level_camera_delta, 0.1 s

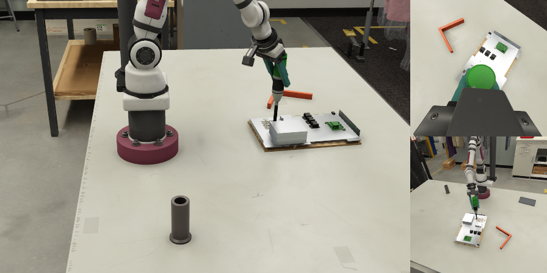R 227 570 1437, 38 87 33, 65 0 -76, 33. Camera 1496, 1 47 89, 100 -2 0

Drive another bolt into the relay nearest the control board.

R501505500500501500491
